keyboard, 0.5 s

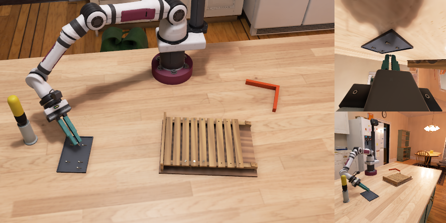R -304 952 742, 53 59 -60, 74 1 67, 6. Camera 995, 0 74 68, 100 0 0

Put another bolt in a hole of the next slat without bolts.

> d82 r27 s13 i6 q6 j12 x2
